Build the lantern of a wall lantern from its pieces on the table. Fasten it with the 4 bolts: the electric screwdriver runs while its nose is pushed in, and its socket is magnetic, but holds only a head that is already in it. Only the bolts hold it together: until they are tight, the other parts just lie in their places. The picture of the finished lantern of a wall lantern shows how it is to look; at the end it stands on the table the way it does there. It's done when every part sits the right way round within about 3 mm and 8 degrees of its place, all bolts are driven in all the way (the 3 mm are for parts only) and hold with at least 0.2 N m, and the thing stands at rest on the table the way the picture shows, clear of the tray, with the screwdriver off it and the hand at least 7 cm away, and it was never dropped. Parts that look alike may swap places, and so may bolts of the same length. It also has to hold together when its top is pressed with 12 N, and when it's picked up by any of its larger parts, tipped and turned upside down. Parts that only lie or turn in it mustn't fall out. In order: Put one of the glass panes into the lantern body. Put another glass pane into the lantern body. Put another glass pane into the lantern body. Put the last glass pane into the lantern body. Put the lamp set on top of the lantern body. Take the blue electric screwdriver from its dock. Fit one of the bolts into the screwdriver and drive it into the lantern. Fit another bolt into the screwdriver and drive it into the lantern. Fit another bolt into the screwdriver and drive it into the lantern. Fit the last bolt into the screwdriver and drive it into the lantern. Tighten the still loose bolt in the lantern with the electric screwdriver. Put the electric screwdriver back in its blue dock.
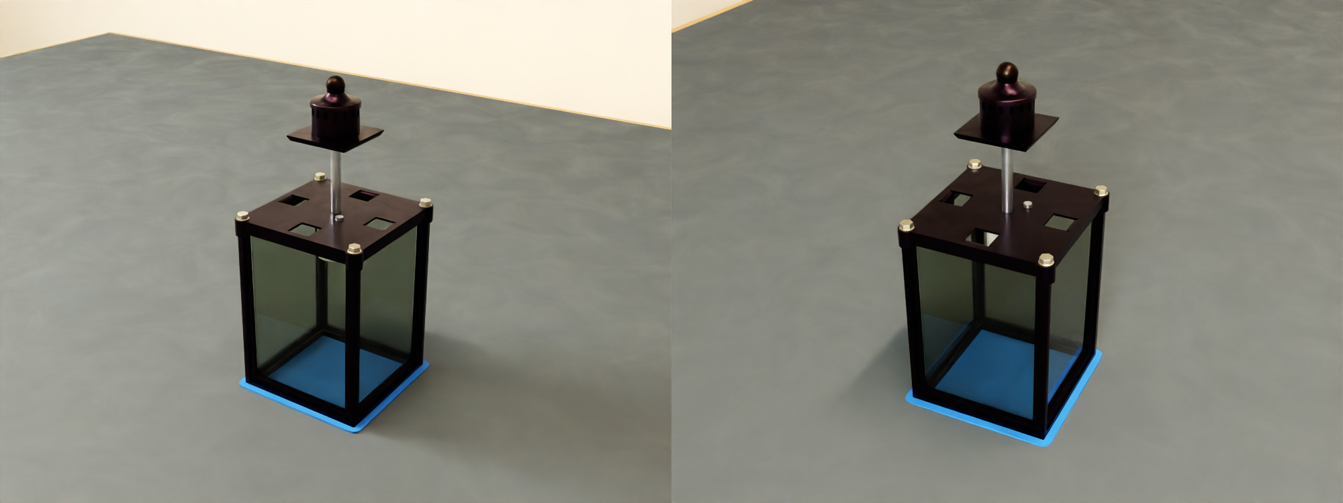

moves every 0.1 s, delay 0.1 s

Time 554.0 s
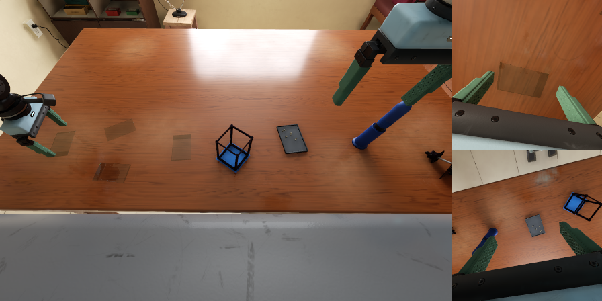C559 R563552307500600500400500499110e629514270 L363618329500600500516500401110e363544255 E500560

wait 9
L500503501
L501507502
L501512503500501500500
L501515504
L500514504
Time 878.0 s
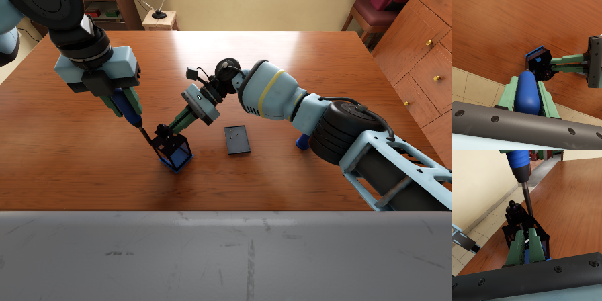C559 R462599325426541447442499581009e556565299 L447573318500600499598500518031e381519278 E500560

L500501499
L500502500
L500504500
L500505500
L500506500
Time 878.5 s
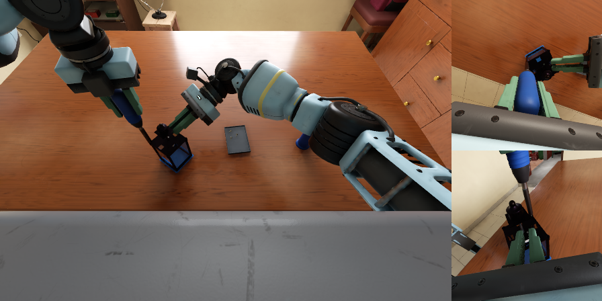C559 R462599325426541447442499581009e556565299 L447573318500600500598500518031e381520278 E500560

L500507500
hold
hold
L499505499
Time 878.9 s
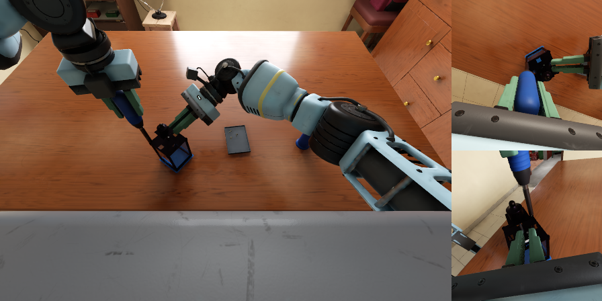C559 R462599325426541447442499581009e556565299 L447574318500600500598500518031e381520278 E500560

hold
L500505499
hold
hold
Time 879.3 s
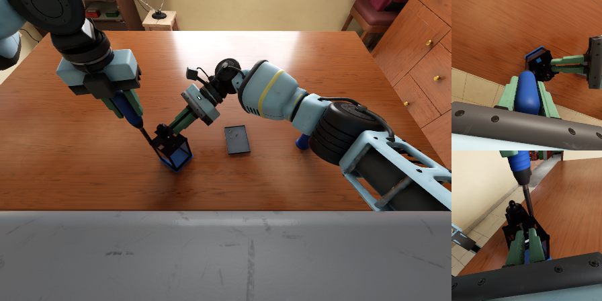C559 R462599325426541447442499581009e556565299 L447574318500600500598500518031e380520278 E500560

hold
hold
L500505500
hold
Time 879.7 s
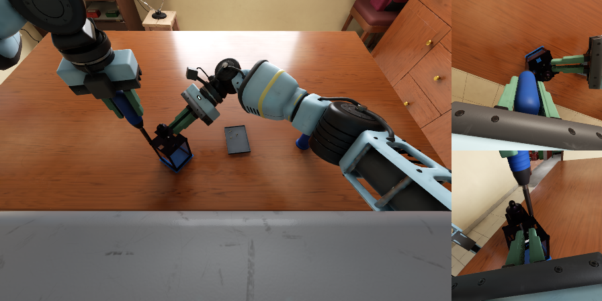C559 R462599325426541447442499581009e556565299 L447574318500600500598500518031e381520278 E500560

hold
L500503500
L499500499
L499500499
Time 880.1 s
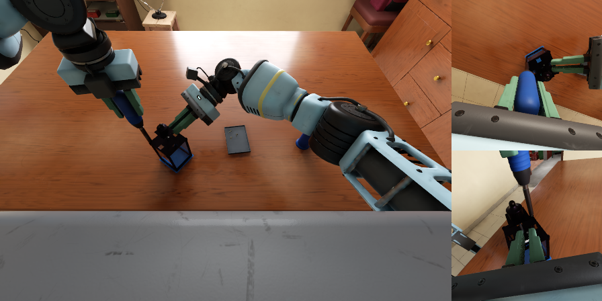C559 R462599325426541447442499581009e556565299 L447574318500600500598500518031e381520278 E500560

hold
L500502499
hold
hold
hold
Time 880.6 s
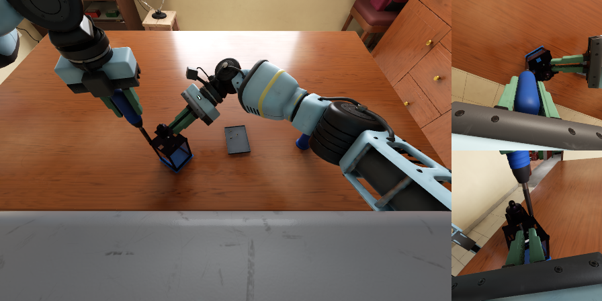C559 R462599325426541447442499581009e556565299 L447573318500600500598500518031e381520278 E500560

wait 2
L500503499
L500504500
L500506500
L500507500
hold
L499505499
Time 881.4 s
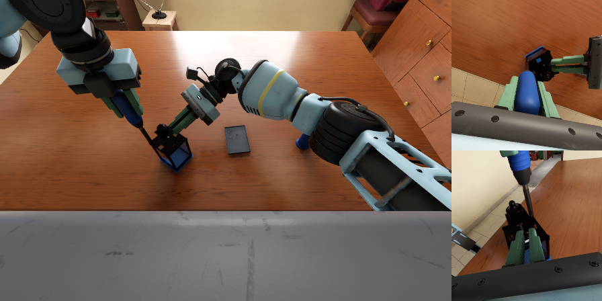C559 R462599325426541447442499581009e556565299 L447574318500600500598500518031e381520278 E500560

L499505499
L499506498
hold
hold
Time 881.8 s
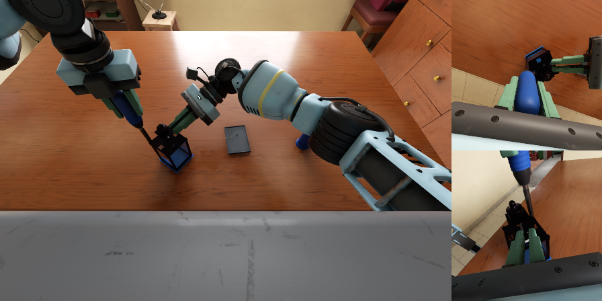C559 R462599325426541447442499581009e556565299 L447574318500600500598500518031e380520278 E500560

L500506499
hold
L501506500
hold
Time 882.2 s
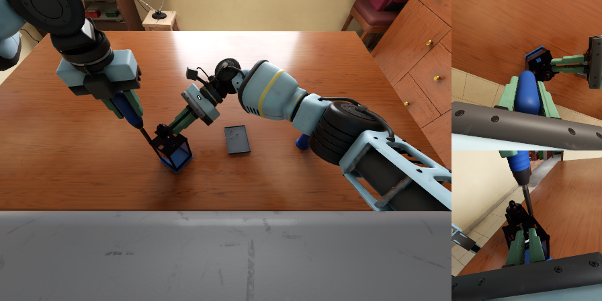C559 R462599325426541447442499581009e556565299 L447574318500600501598500518031e380520278 E500560

L500506501
hold
L499505500
L499502498
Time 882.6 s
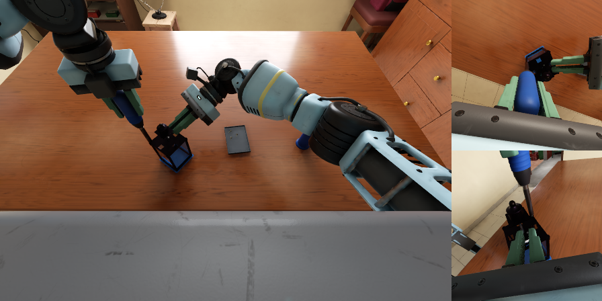C559 R462599325426541447442499581009e556565299 L447574318500600500598500518031e381520279 E500560

L499500498
hold
hold
hold
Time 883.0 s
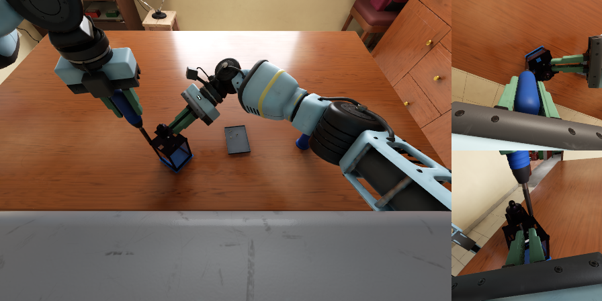C559 R462599325426541447442499581009e556565299 L447573318500600500598500518031e380520278 E500560

hold
hold
L500503499
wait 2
L500504499
L500505500
L500506501
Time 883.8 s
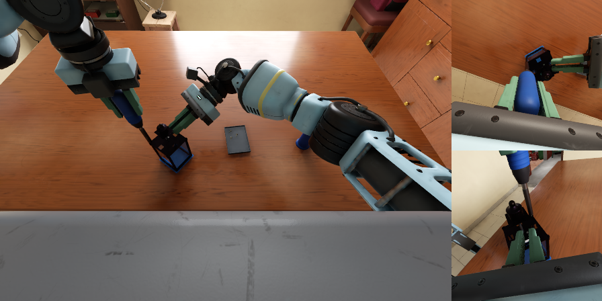C559 R462599325426541447442499581009e556565299 L447573318500600500598500518031e380520278 E500560

L499506501
L498506500
L498505499
L498505498
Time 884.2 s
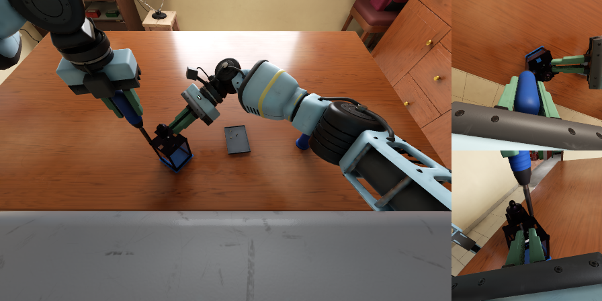C559 R462599325426541447442499581009e556565299 L447574318500600500598500518031e380521278 E500560

hold
L500505499
L502505499
hold
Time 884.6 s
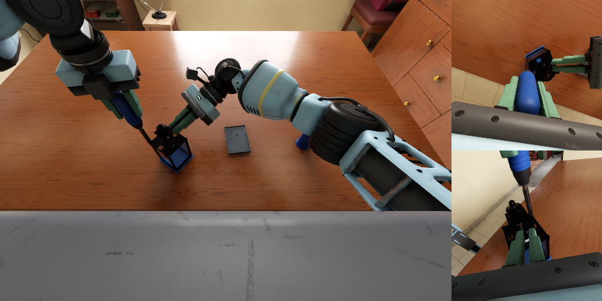C559 R462599325426541447442499581009e556565299 L446574317500600500598500518031e380521278 E500560

L502505500
L501505502
hold
L500505502
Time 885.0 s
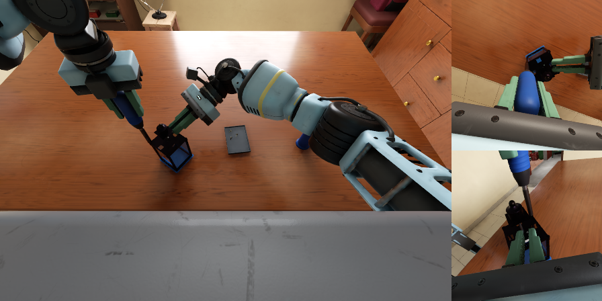C559 R462599325426541447442499581009e556565299 L447574318499600499598501518031e381520279 E500560

L499503501
L499500500
L500499500
L500500500
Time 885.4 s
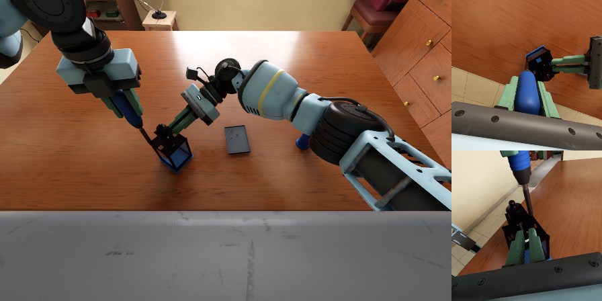C559 R462599325426541447442499581009e556565299 L447573318500600499598500518031e381520278 E500560

hold
hold
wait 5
R500502500
R500504499
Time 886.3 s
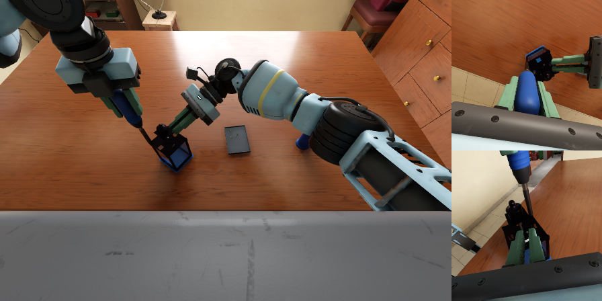C559 R462599325426541447442499581009e556565299 L447573318500600499598500518031e381520278 E500560

R500505499
R500505500
R500504500
R500503500
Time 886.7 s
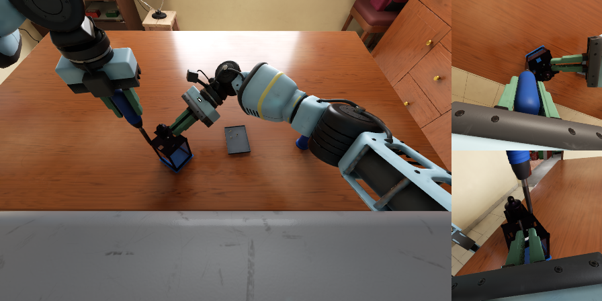C559 R462601325426541447442499581009e556565298 L447573318500600499598500518031e381520278 E500560

R500503500
R500503500
R500503501
R500500500 L500499500
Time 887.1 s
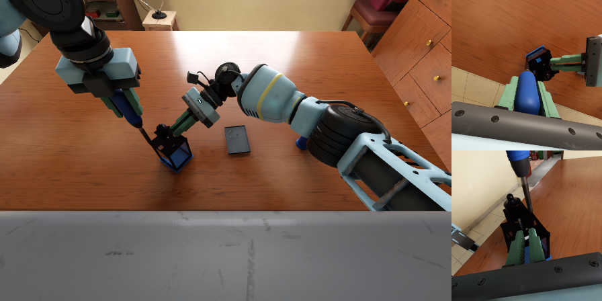C559 R462601325426541447442499581009e555566298 L447573318500600499598500518031e381520278 E500560

R500500500
hold
hold
hold
